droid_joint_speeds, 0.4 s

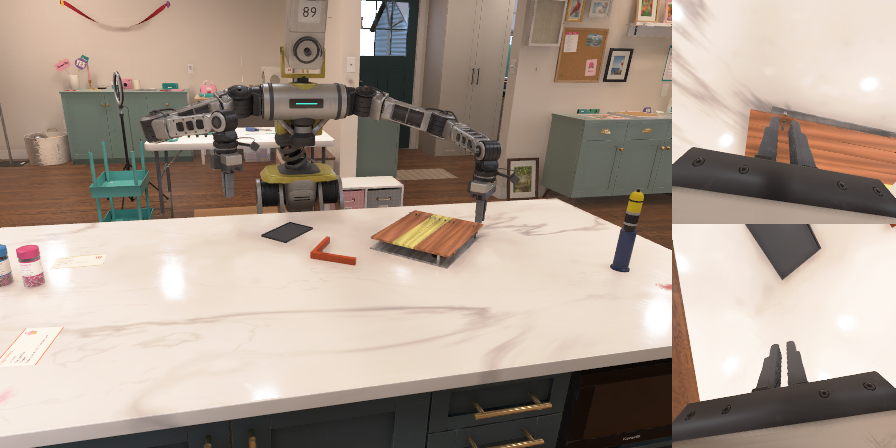R joints 59 65 -57 118 -99 100 -63, 379 -281 153, 0 1 -100, 93 37 0, 9. L joints 68 55 -70 57 -101 84 -136, 514 471 75, 1 0 -100, 69 -73 0, 15. Torso joints 386. Base. Camera 1789 -300 559, -91 22 -34, 23 97 2

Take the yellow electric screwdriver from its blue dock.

[0.00, 0.00, 0.00, 0.00, 0.00, 0.00, 0.00, 0.91, 0.01, 0.01, 0.00, 0.02, 0.00, 0.02, 0.01, 0.86, 0.000, 0.000, 0.000, 0.000]
